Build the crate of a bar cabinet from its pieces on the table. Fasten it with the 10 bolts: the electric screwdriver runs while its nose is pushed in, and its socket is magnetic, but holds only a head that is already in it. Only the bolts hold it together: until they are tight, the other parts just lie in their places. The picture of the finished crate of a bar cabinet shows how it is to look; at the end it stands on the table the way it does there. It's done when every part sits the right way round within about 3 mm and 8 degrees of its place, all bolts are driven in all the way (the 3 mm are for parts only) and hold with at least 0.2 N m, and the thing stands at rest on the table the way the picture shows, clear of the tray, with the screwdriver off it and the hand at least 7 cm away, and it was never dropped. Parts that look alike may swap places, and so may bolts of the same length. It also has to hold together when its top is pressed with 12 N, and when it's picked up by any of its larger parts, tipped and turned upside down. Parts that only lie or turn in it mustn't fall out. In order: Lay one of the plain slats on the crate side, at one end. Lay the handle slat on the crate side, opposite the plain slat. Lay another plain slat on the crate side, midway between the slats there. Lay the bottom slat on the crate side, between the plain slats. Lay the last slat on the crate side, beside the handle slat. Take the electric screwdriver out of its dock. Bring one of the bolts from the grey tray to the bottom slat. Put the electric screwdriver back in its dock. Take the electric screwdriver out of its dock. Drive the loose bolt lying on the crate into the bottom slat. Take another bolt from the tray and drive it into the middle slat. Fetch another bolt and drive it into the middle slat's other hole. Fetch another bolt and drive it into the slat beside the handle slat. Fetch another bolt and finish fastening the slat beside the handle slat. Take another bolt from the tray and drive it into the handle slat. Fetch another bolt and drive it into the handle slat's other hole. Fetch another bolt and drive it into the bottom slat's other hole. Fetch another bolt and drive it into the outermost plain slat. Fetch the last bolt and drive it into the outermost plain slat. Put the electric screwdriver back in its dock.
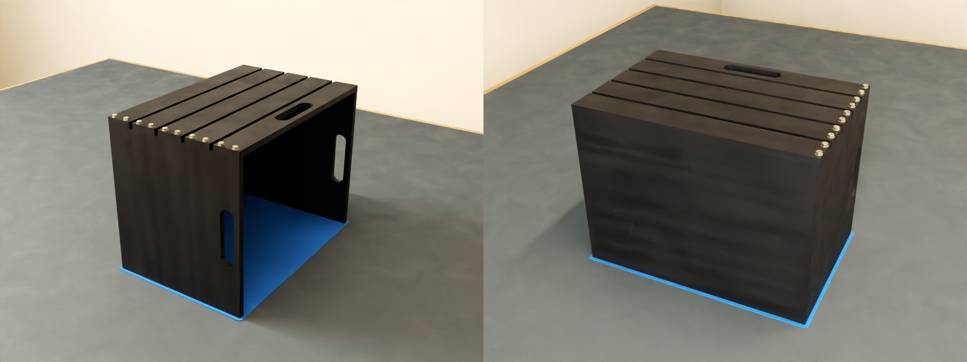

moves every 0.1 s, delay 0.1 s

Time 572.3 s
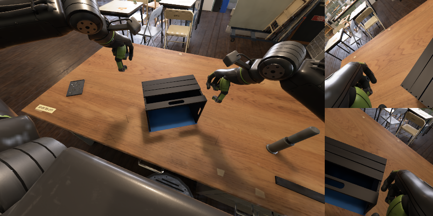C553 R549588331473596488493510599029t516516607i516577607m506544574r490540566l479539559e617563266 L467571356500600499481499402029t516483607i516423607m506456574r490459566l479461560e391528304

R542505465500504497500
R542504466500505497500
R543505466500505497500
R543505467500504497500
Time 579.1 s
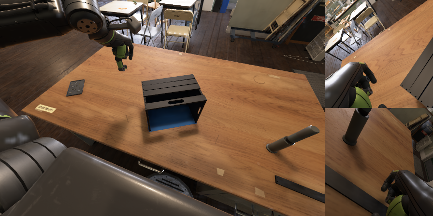C553 R654642252500600499539501592029t516516607i516577607m506544574r490540566l479539559e621543180 L467571356500600500481499402029t516483607i516423607m506456574r490459566l479461560e391528305

R493518506
R497514502
R499510499
R500505499
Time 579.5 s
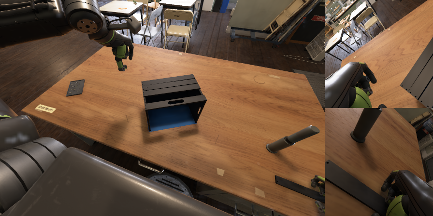C553 R650650255500600498540502592029t516516607i516577607m506544574r490540566l479539559e623548183 L467571356500600500481499402029t516483607i516423607m506456574r490459566l479461560e391528305

hold
R500501499500500500500
hold
hold
Rt501505500i501495501
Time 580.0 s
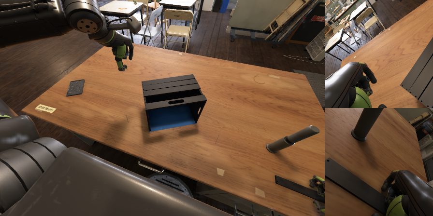C553 R651651255500600499540501592029t516516607i516577607m506544574r490540566l479539559e624549183 L467571356500600500481499402029t516483607i516423607m506456574r490459566l479461560e391528305

Rt501512500i501489501
Ri501488501
Rt501508500i501488501
Rt500499500i500499500
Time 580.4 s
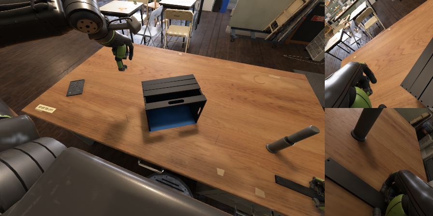C553 R651651255500600499540500592015t517525607i517568608m506544574r490540566l479539559e624549183 L467571356500600500481499402029t516483607i516423607m506456574r490459566l479461560e391528305

R499502498t500498498i501498498m500500499r500500499l500500499
Rt500502497i501495497m500500497r500500497l500500497
Rt500503498l501500497
Rt501505499i501493499m500500497r500500497
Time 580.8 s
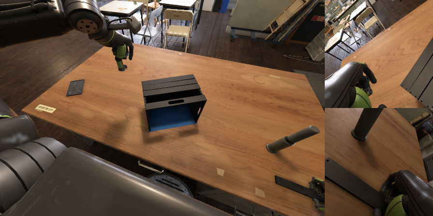C553 R651651255500600499540501592016t517524606i518567606m506544572r490540564l479539557e624549184 L467571356500600500481499402029t516483607i516423607m506456574r490459566l479461560e391528305

Rt501507498i501492498m500500497r500500497l501501498
Ri501491498m500500497l500500498
Rm500500497r500500497l500500498
Rm500500497l500500498
